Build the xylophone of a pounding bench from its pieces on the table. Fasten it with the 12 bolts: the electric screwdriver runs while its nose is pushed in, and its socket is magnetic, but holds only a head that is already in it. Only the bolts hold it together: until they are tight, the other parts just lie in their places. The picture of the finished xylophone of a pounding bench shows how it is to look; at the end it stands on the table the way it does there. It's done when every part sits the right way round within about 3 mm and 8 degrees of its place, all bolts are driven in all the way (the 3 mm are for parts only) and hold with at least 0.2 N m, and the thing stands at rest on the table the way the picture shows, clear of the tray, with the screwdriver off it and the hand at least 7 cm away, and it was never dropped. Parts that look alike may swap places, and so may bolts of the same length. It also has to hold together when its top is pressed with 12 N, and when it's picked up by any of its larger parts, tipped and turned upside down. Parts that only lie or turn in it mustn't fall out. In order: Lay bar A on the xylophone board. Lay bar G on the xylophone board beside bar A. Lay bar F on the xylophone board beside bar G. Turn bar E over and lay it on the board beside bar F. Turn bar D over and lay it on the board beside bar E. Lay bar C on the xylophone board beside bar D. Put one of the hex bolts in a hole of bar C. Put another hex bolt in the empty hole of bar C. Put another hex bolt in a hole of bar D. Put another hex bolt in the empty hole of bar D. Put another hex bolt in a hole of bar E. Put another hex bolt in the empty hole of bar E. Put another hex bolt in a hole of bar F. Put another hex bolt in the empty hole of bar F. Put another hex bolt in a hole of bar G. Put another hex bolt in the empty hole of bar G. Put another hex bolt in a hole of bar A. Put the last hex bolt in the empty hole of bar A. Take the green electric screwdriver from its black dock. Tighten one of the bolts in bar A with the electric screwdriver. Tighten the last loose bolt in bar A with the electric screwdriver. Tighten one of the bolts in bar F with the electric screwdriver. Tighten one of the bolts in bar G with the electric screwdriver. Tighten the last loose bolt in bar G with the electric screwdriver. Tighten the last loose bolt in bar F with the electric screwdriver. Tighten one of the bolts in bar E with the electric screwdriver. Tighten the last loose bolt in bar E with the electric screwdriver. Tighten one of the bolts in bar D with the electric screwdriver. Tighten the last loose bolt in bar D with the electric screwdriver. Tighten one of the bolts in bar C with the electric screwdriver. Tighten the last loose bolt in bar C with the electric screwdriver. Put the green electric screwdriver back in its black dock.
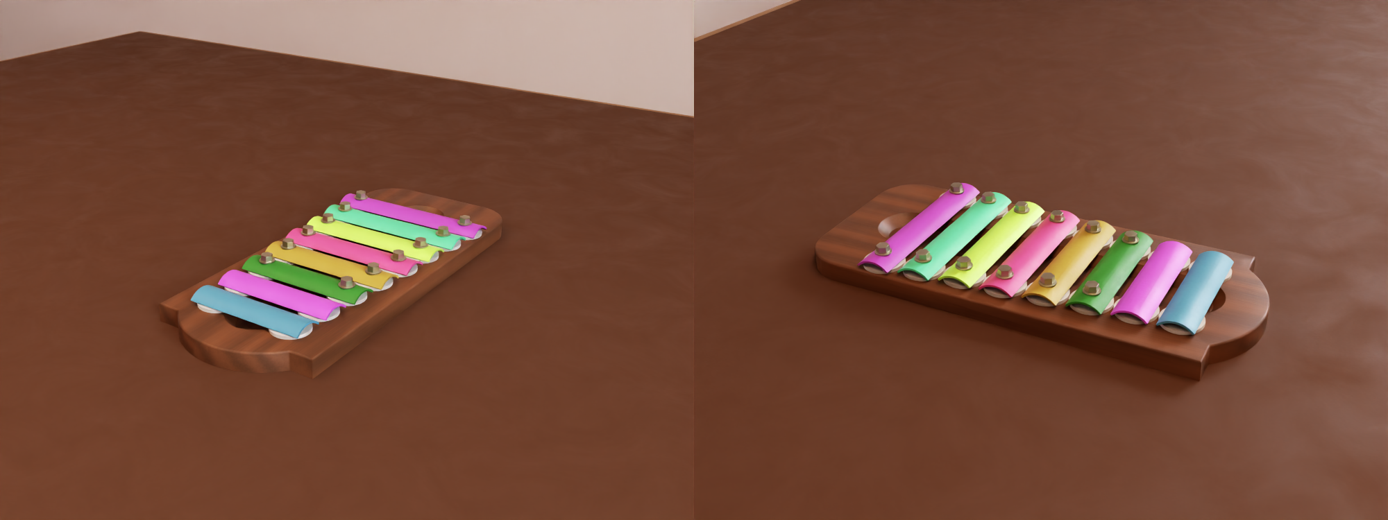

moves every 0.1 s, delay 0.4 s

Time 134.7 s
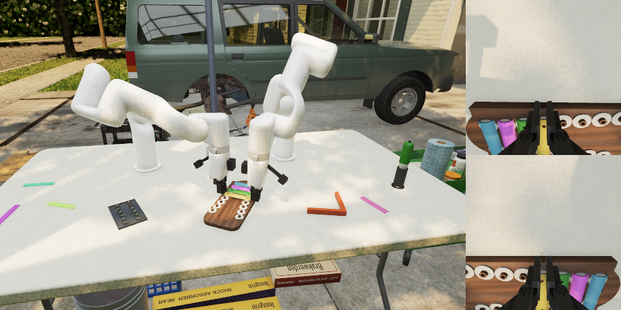C524 R489643485504600499537500593007e387545486 L520643472497600502463500407008e571520539

hold
hold
hold
hold
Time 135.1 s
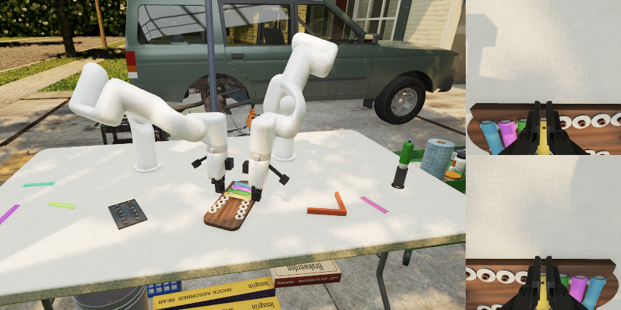C524 R487643485505600498537500593007e384545487 L521643471496600502463500407008e572520540

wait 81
L500499500
L499494500
L501489500
L510484500500502500500
L522482498500504500508
L533486497500507500500e505493518
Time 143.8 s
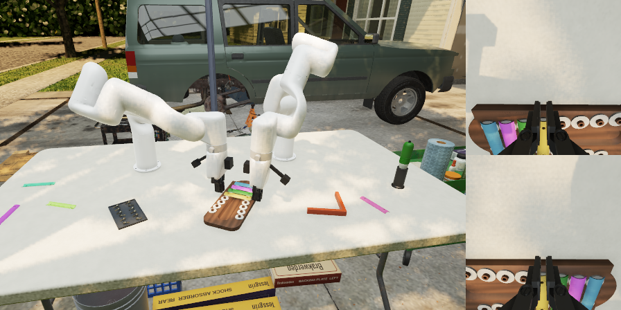C524 R487643486505600498537500593007e384545487 L522643471496600502463500407008e572520540

L543490496500509499500
L549495496500509499500
L550497497500509500500
L552498498500509500500
